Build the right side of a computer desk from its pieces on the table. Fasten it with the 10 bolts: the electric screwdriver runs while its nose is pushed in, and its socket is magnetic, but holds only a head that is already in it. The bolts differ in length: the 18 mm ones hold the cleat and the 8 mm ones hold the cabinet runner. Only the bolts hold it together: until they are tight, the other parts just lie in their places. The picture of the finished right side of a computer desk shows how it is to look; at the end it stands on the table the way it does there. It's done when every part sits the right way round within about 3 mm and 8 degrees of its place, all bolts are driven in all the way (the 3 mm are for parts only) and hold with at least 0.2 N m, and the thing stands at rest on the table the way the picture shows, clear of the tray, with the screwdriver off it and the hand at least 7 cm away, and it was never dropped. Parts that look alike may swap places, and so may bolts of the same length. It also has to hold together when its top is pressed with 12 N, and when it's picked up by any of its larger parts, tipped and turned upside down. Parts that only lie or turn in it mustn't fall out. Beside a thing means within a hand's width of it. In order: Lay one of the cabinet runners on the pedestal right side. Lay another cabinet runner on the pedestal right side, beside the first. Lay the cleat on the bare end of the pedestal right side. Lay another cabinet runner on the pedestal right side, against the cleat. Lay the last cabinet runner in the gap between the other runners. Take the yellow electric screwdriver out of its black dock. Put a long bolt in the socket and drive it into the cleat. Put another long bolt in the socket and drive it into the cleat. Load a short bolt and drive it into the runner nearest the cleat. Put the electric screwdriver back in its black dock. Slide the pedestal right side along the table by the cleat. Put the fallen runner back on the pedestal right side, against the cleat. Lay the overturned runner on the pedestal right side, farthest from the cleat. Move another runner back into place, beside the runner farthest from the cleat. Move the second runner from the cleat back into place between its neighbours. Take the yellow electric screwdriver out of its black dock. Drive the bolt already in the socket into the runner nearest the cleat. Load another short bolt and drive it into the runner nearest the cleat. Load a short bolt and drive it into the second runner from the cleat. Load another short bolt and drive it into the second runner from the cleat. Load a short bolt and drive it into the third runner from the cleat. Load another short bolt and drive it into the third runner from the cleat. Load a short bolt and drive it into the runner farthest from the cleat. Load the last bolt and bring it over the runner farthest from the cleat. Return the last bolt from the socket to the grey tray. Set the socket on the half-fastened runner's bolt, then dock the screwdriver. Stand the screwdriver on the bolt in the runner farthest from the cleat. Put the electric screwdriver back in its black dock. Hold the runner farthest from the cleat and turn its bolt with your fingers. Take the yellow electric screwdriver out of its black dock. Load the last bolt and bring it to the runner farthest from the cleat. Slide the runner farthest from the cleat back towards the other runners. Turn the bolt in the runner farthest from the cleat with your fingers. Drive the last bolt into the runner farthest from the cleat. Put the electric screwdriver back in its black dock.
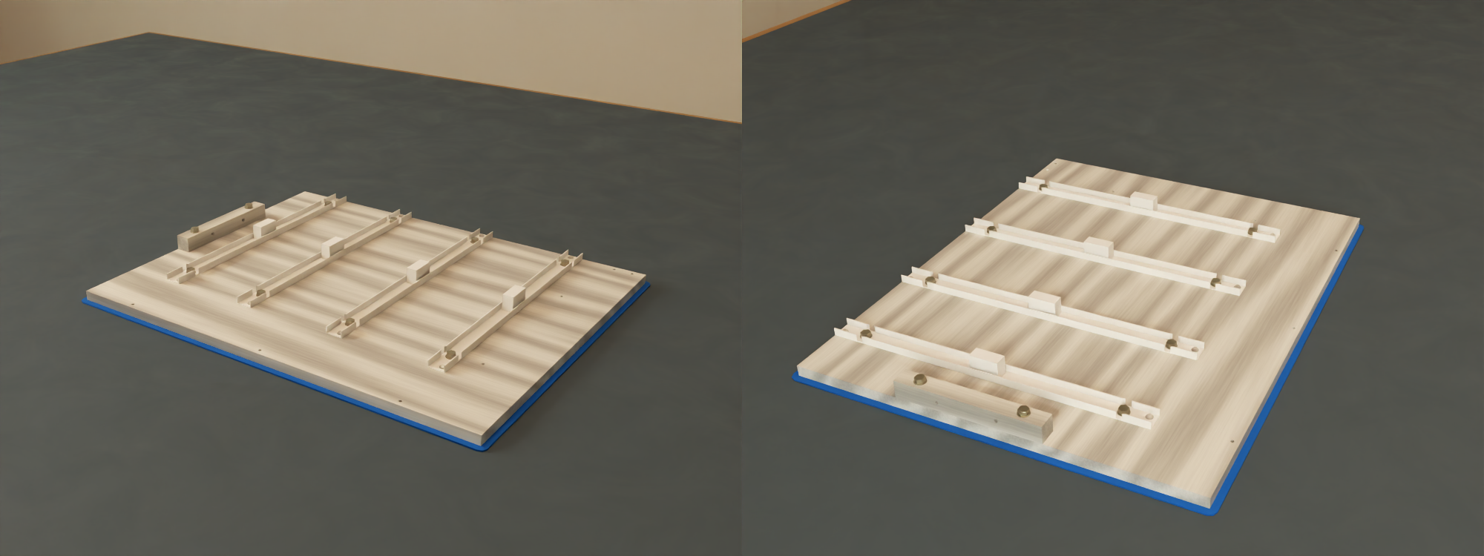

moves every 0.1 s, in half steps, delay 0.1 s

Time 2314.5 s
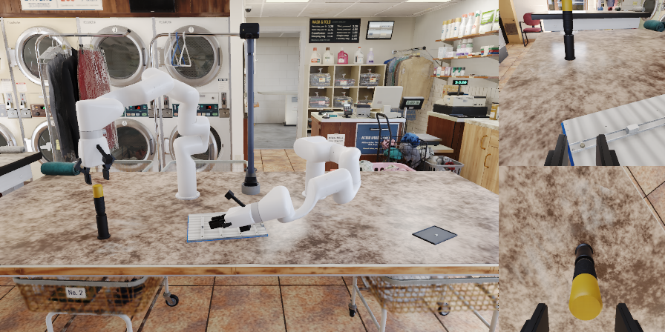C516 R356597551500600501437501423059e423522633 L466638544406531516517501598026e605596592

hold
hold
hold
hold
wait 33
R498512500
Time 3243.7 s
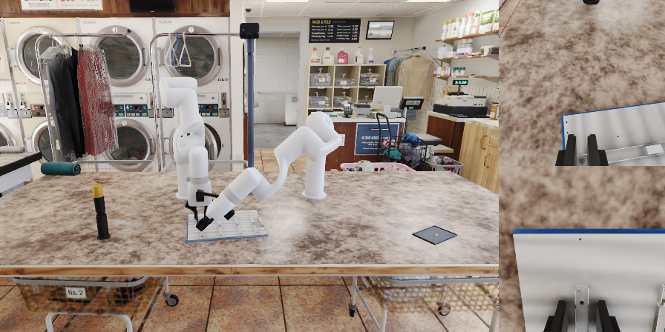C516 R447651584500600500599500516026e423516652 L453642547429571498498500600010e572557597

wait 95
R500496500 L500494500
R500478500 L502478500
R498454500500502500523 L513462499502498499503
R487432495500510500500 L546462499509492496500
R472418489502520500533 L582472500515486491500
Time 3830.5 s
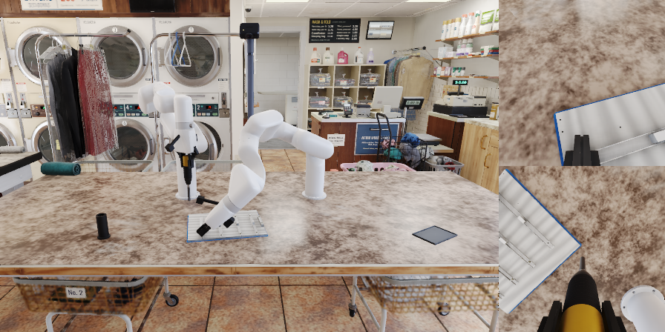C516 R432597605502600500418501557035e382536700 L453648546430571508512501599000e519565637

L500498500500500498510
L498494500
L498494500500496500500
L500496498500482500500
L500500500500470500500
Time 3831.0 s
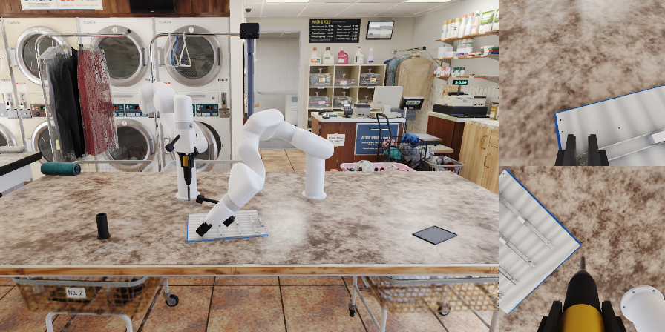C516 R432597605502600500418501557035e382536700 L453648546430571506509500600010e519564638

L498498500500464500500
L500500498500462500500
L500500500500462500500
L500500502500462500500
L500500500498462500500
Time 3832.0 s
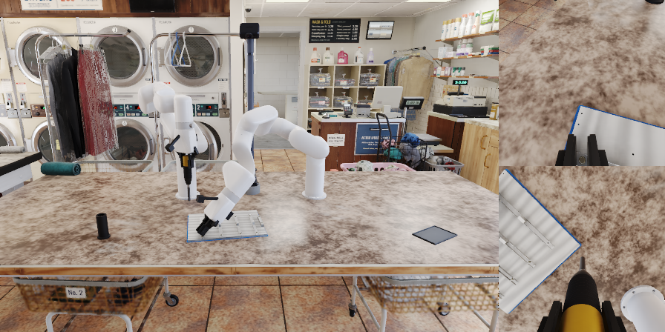C516 R432597605502600500418501557035e382536700 L453647546436571469457501590010e515561655

hold
hold
hold
hold
hold
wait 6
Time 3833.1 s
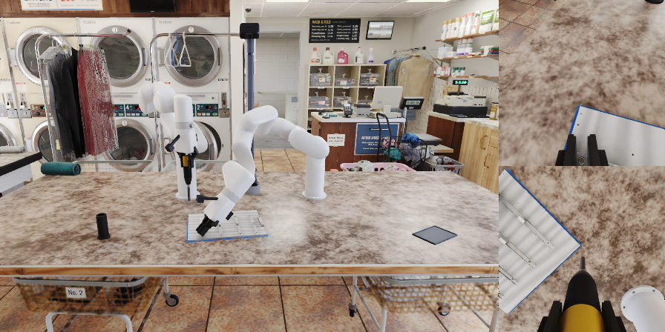C516 R432597605502600500418501557035e382536700 L453647546436571470457501591010e515561655

hold
hold
hold
hold
hold
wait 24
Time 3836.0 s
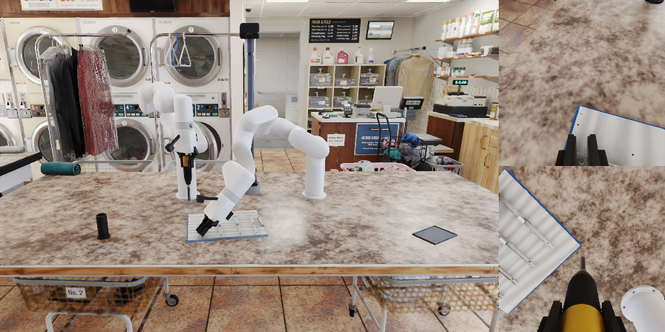C516 R432597605502600500418501557035e382536700 L453647546436571470457501591010e515561655

hold
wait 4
L500502500500500500490
hold
hold
hold
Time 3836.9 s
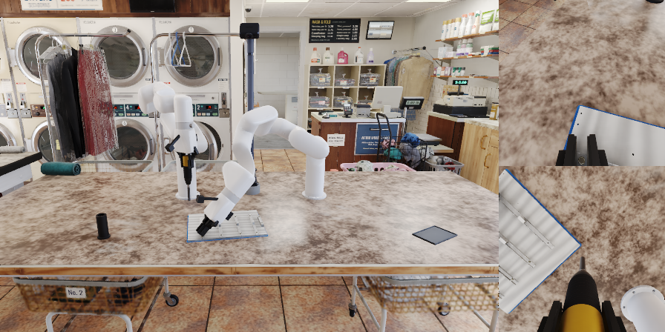C516 R432597605502600500418501557035e382536700 L453648546436571470457501591006e515561655

hold
hold
hold
L500502500e502496492
L500504498
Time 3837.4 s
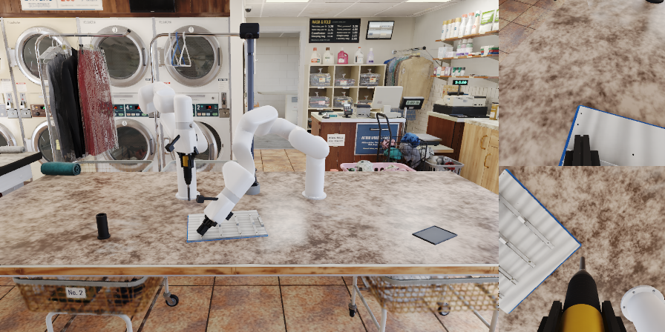C516 R432597605502600500418501557035e382536700 L453648546436571470457501591000e515561655

L500504498
L500506500
L500508500
L502508500502508500500
L502508500502522500500
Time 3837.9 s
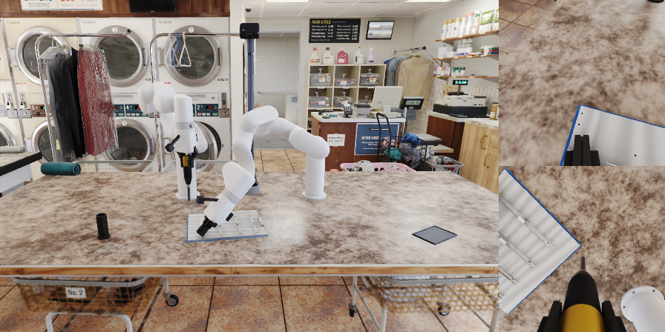C516 R432597605502600500418501557035e382536700 L453648546436571470458501591000e516561654

L501508502500534498500
L501508502500538498500
L501508502500538500500
L501508502500538500500
L501508502500536498500
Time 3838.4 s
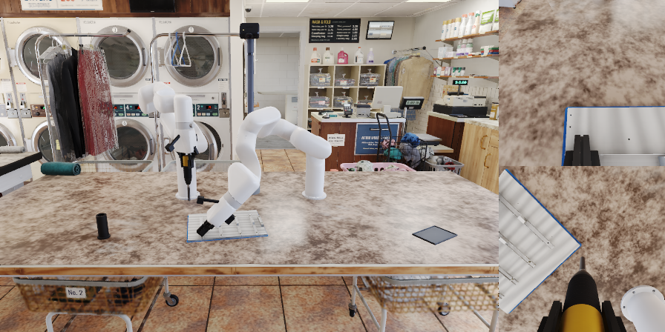C516 R432597605502600500418501557035e382536700 L453648546430570491488501599000e517562646

L501508502502536499500
L501508502502530500500
hold
L501506502
L501502502
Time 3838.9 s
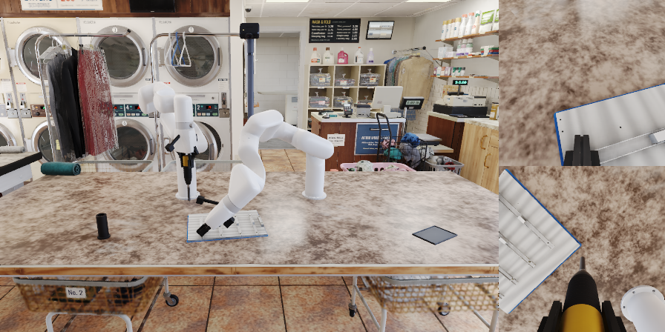C516 R432597605502600500418501557035e382536700 L453649546429570508511500599000e519565637

L501500502
L500498500
L498496500500500500510
L498494500
L500494500500492500500
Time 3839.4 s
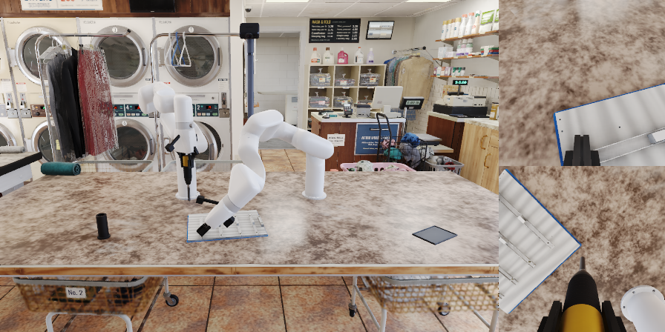C516 R432597605502600500418501557035e382536700 L453648547430571508511500599001e519565637

L500498500500478500500
L498500500500468500500
L500500500500464500500
L500498498500462500500
L500502500500462498500
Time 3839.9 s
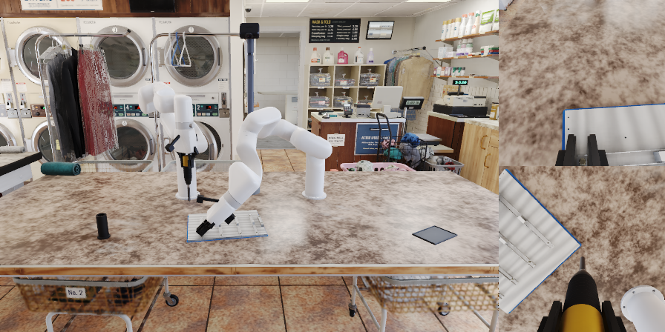C516 R432597605502600500418501557035e382536700 L453647546430571491487500599010e517562645

L500500500499464498500e495492538
L500500500498462500500
L500500500500470500500
L500504502500486500500
hold
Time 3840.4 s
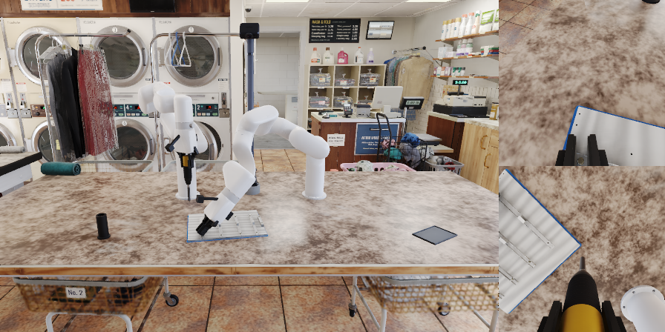C516 R432597605502600500418501557035e382536700 L453647546436571471458500591010e516561654

hold
hold
hold
hold
hold
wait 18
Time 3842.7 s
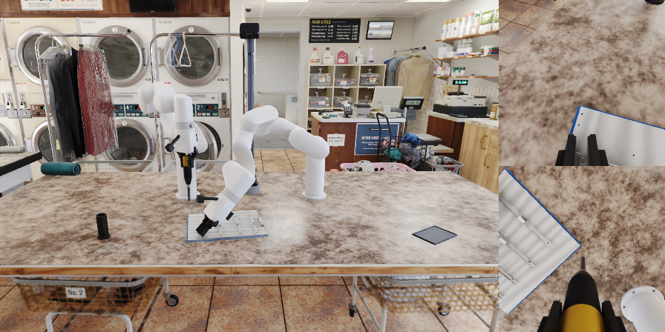C516 R432597605502600500418501557035e382536700 L453648546436571470457500590010e516561655

hold
hold
hold
hold
hold
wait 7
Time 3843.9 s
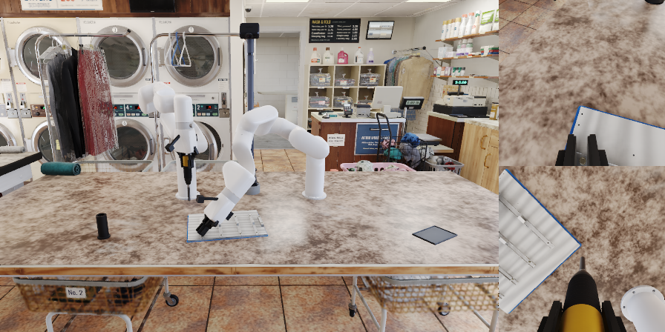C516 R432597605502600500418501557035e382536700 L453648546436571470457500590010e516561655

hold
hold
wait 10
L500500502500500500490
hold
L500502500
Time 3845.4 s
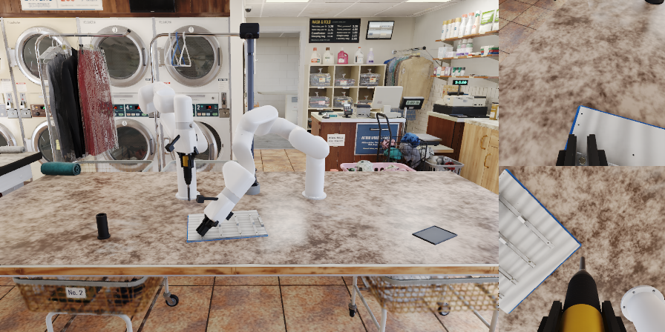C516 R432597605502600500418501557035e382536700 L453648546436571470457500590005e516561655

hold
hold
hold
L500502500
L500504500
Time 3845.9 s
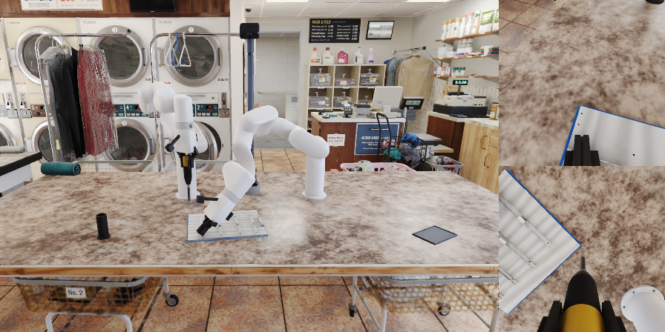C516 R432597605502600500418501557035e382536700 L453648546436571470457500590000e516561655

L500506500
L500506500
L500506500500502500500
L500508500500514500500
L500508502500528498500
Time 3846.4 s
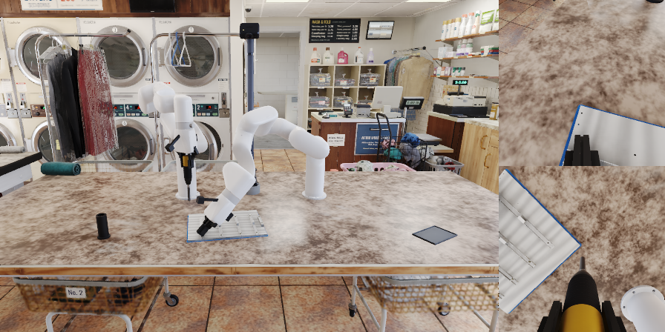C516 R432597605502600500418501557035e382536700 L453648546435570471459500591000e515562654

L501508502500536498500
L501508502500538500500
L501508502500538500500
L504508501500536498500
L502508500502538499500
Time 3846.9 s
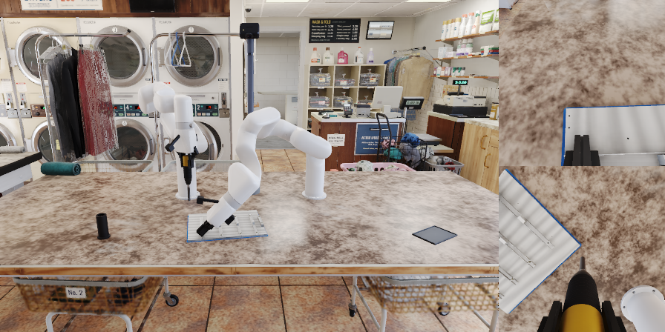C516 R432597605502600500418501557035e382536700 L453649546430571495494501600000e517563644

L502508500502536500500
L504508501500524500500
hold
L501504502
L501500502
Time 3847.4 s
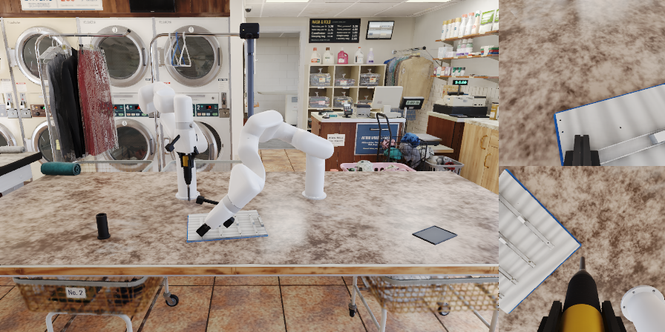C516 R432597605502600500418501557035e382536700 L453649546430571508512501599000e518565638

hold
L500498500500500500510
L500494500
L500494500500498500500
L500494498500486500500
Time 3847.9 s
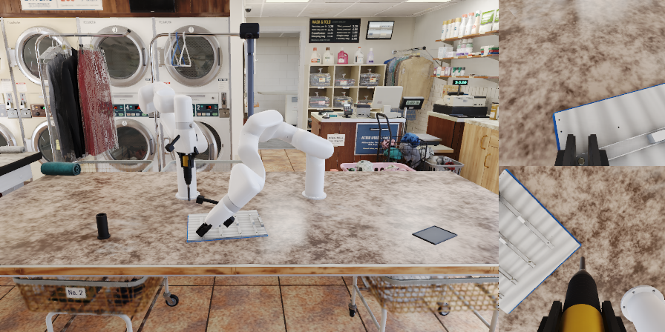C516 R432597605502600500418501557035e382536700 L453648547430571508512500599010e518565638

L500498498500472500500
L498500500500466500500e495482538
L500502500500464500500
L500500498500462500500
L500500502500462500500
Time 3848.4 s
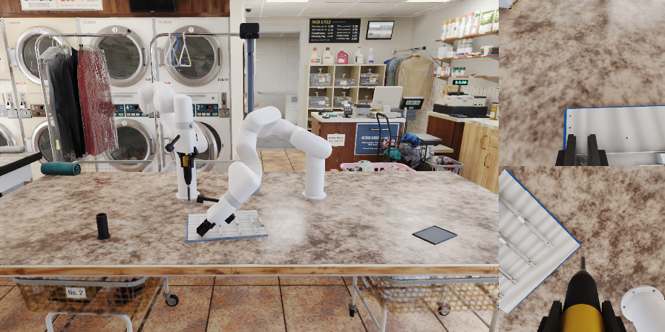C516 R432597605502600500418501557035e382536700 L453647546430571489484500599010e517562645

L498500501498462500500
L500500500499464498500
L500502500500476498500
hold
hold
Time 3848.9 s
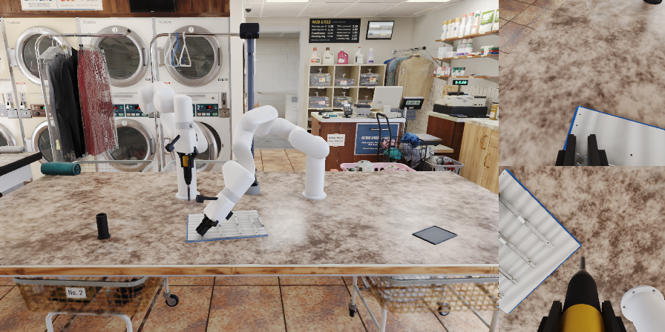C516 R432597605502600500418501557035e382536700 L453647546436571470457500590010e515561655

hold
L500500502
hold
hold
hold
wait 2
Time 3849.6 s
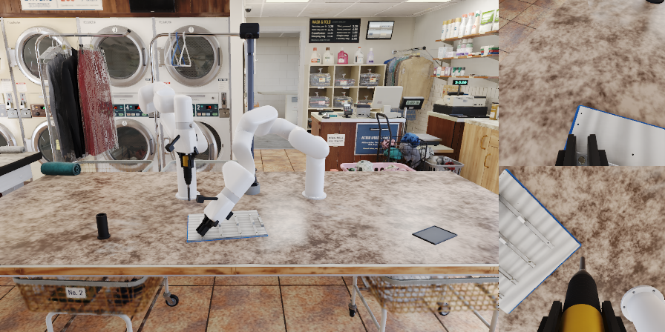C516 R432597605502600500418501557035e382536700 L453647546436571470457500590010e515561655

hold
hold
hold
hold
hold
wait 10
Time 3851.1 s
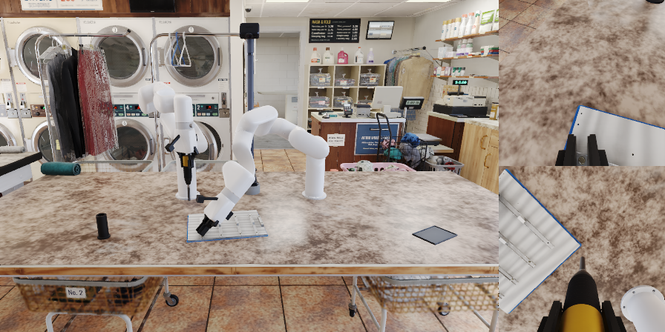C516 R432597605502600500418501557035e382536700 L453647546436571470457500590010e515561655

hold
hold
hold
hold
hold
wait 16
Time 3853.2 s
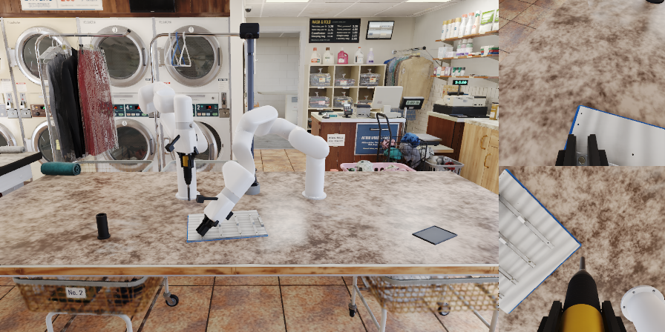C516 R432597605502600500418501557035e382536700 L453647546436571470457500590010e515561655

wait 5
L500500500500500500490
hold
hold
hold
hold
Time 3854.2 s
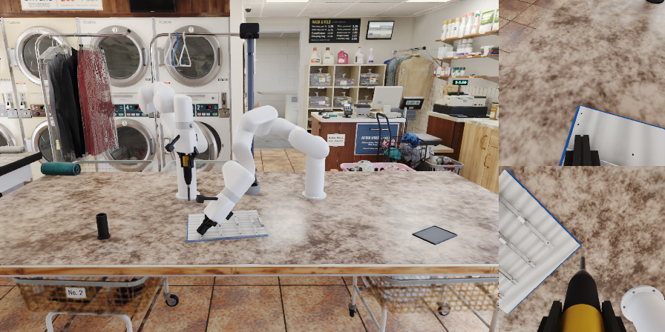C516 R432597605502600500418501557035e382536700 L453647546436571470457500590000e515561655

L498502500
L498504500
L500506500
L502506500
L502506500
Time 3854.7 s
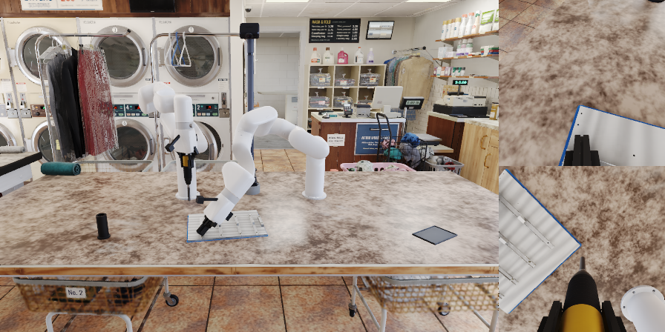C516 R432597605502600500418501557035e382536700 L453648546436571470457500590000e515562655

L500506498
L502508499500512500500
L502508500500528500500
L502508500500536500500
L502508500500538500500
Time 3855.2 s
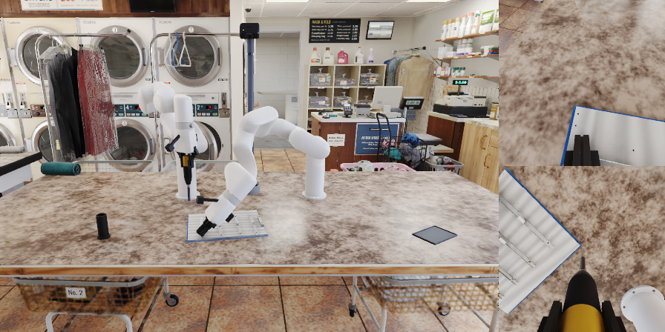C516 R432597605502600500418501557035e382536700 L453648546433571478470500595000e515562652

L502508500500538498500
L501508502500538498500
L501508502500538498500
L501508502500536498500
L503508503502526499500
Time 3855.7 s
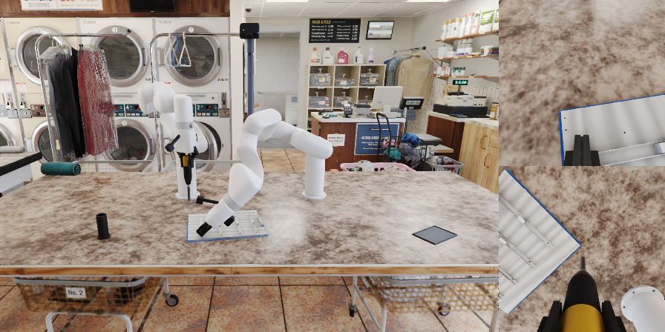C516 R432597605502600500418501557035e382536700 L453648546429571502504501600000e517564642

L503506503
L501504502500502500500
L501502502e502494499
L500498502
L500498500500500498510
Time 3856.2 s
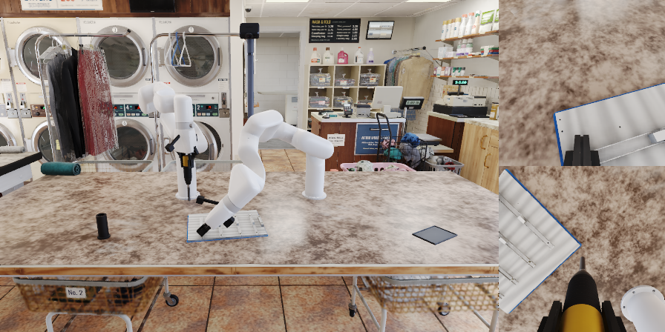C516 R432597605502600500418501557035e382536700 L453648547430571508512500599000e519565638

L500494500
L498492500
L498494500500488502500
L498498500500472500500
L500500502500464500500
